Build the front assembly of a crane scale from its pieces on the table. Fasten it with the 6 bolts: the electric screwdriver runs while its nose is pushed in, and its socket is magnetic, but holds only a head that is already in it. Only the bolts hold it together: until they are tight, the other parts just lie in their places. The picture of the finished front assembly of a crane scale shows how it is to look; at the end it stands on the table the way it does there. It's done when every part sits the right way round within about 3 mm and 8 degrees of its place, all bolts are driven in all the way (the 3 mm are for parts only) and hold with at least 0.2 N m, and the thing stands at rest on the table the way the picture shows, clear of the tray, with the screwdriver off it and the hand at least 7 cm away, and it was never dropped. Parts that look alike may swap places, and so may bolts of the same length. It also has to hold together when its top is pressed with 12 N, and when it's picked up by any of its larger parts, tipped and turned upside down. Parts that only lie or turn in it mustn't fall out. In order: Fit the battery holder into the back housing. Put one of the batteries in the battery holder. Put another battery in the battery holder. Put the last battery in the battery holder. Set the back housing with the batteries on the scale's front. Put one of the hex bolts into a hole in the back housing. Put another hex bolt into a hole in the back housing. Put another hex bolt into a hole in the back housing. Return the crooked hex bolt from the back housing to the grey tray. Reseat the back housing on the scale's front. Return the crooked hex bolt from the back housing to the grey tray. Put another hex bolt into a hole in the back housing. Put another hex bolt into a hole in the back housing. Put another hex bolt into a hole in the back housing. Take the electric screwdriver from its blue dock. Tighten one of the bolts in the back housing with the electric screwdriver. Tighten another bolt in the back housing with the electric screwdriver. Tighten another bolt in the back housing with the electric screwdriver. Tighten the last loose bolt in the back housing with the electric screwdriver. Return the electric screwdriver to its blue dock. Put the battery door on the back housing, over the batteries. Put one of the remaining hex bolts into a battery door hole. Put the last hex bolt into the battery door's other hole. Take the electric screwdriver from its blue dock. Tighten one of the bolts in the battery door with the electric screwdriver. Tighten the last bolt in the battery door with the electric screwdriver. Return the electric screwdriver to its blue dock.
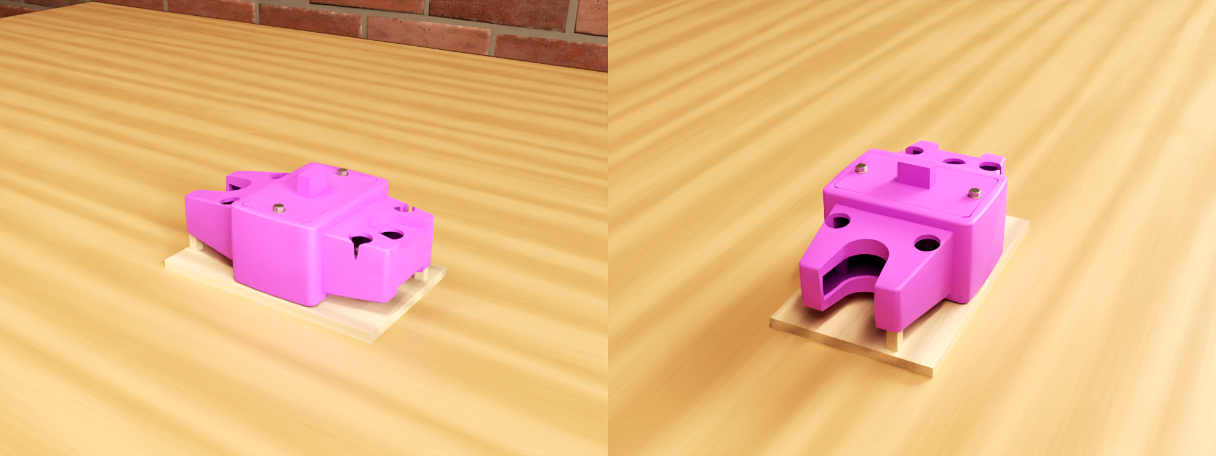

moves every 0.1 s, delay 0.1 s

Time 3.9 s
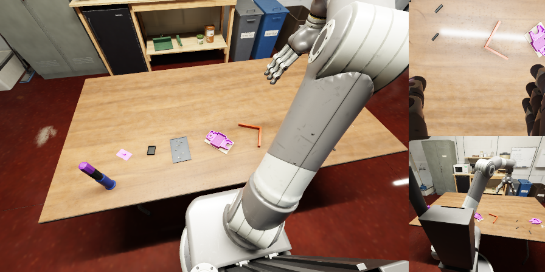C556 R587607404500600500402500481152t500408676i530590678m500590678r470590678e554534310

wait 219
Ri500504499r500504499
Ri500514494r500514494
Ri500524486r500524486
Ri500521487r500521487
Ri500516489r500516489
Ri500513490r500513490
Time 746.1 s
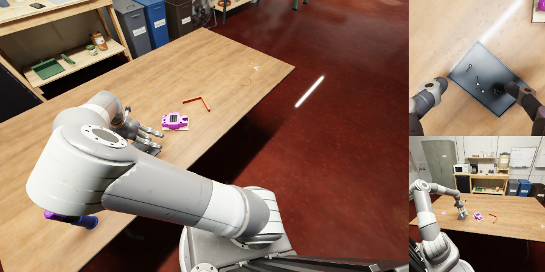C556 R416673358500599514600501494089t500443676i530623659m500555678r470623658e459556274

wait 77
R500499500
R501491499
R502482498500498500500t500502500i500502498m500497500r500501499
R502482498499489500500t500511497m500489496
R502489499499479500500t500512495m500488494
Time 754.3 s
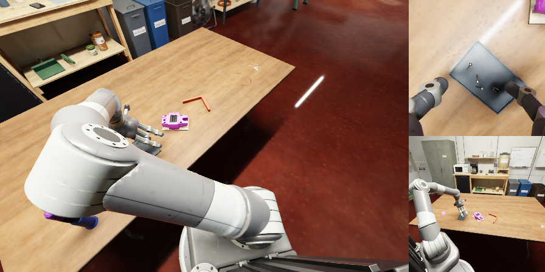C556 R417668358499599514600501498086t500444676i530622659m500553678r470623659e462552274

R502495500499473500500t500512491m500487488r500502498
R502498499499471499500t500511487m500487485
R501500499499471499500t500512487m500489489
R501501499499471500500t500509491m500490495
R502500498498472500500t500506495
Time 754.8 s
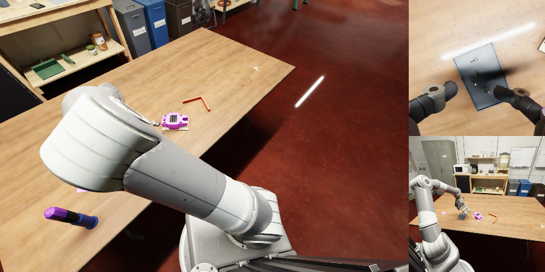C556 R418666358494599510587500550044t500464661i530622659m500531661r470622660e470546282

R502499498498472499500m500495500
R501500499499471499500t500503501m500495500
R500500499499471500500t500505502
R501500498499471500500t500503501m500499500
R501500498499471499500t500504499i500500499m500497498r500500499
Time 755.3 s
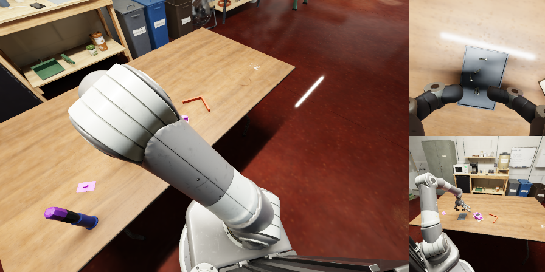C556 R418666357491600504546501589029t500471658i530622659m500523660r470622660e476543290

R501500499500471499500t500503499i500497503r500497502
R501500499500472499500i500496503m500497499r500496503
R501500498500472499500i500497503r500498502
R500500498500471499500t500502500i500496503m500498500
R500500499500471499500t500502500i500494504m500498500r500501499e501502507
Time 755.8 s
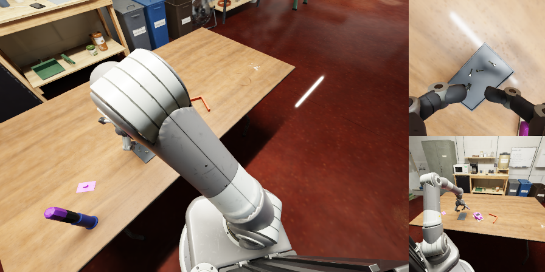C556 R418666357493600499491500600023t500474657i530616664m500520659r470614666e479543296

R501500499500471499500t500501501i500509492m500502502r500506495
R501500498500471499500i500511491r500508493
R501500499500471499500m500503501r500509492
R501500499500471499500
R501500498501472499500
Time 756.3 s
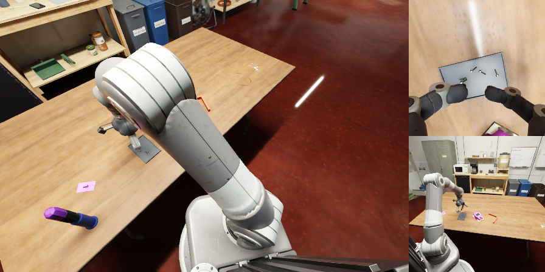C556 R418666356496600496438501579024t500475658i530625657m500522660r470623659e480543300

R501500498501472499500
R501500498501471499500
R501500499501471499500
R500500498501471500500
R500500498501471500500
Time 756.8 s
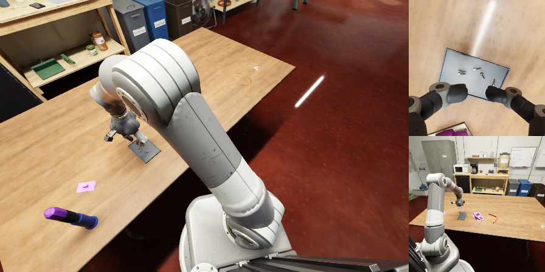C556 R418666356500600497406501533024t500475658i530625657m500523660r470624657e483543303

R501500499501472499500
R501499499501472500500
R501500498501471500500
R502500498501471500500e503498501
R501501497501472500500
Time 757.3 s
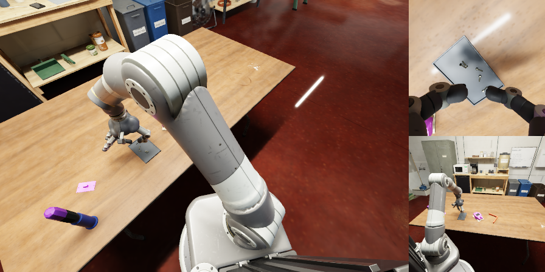C556 R418666354501600499403501476024t500475658i530625657m500523660r470624657e485542305

R501507497501473500500
R502515497501475501500
R501523498500483501500
R501527499500492500500
R500523500
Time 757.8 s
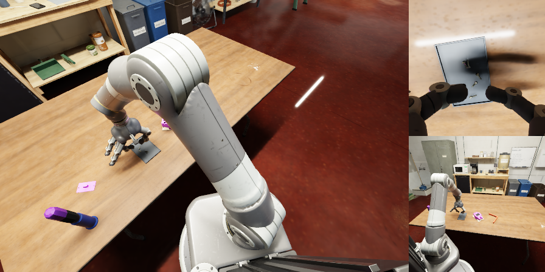C556 R418674353500600500422501438024t500475658i530625657m500523660r470624657e484545309

R500515500
R501507500
hold
hold
hold
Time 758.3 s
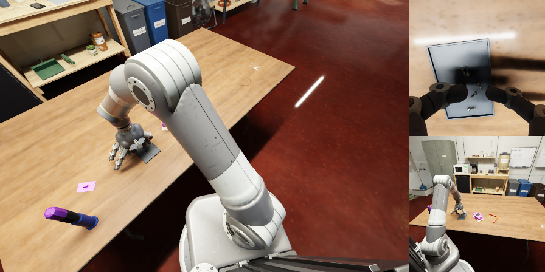C556 R418680353501600501422501437024t500475658i530625657m500523660r470624657e482547310

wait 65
R500500500501499501500t500505500m500496500
R500502500504499504500t500506500m500495500
R500504499507500507500m500495500
R499506499510500511500t500501499i500499501m500498499r500499501
R499506499511500513500t500501499i500495504m500497498r500495505
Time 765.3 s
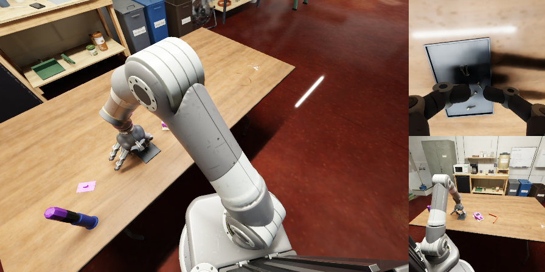C556 R418681353493599508422499437014t500480658i530625657m500518660r470624657e485543307

R500505498510500511500t500501499i500493506m500497498r500493506
R500505499508500508500i500493506r500493506
R499505499504500505500t500502500i500492506m500498500r500493505
R501504500r500493505
R501503500501500501500t500500501i500508493m500502502r500508493
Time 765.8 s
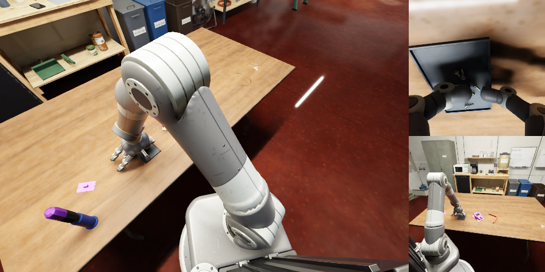C556 R417684353478595521423496437010t500481657i530616664m500515658r470616664e486541303

Ri500507495
Ri500510491
Ri500505496
Ri500503497
hold
